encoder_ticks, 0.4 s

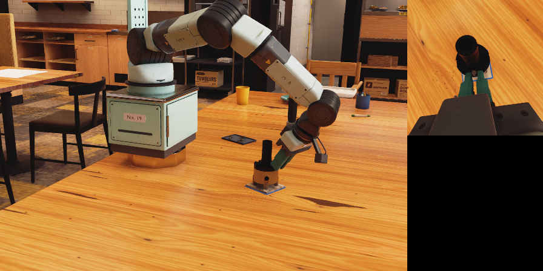R joints 35 72 36 77 -25 77 -150, 441 -112 83, -53 27 -81, 44 90 1, 11. Camera 705 -1314 498, -36 89 -27, 93 38 1
2444,2868,2460,2920,1761,2923,343,11

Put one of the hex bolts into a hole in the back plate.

2442,2872,2459,2916,1760,2922,343,26
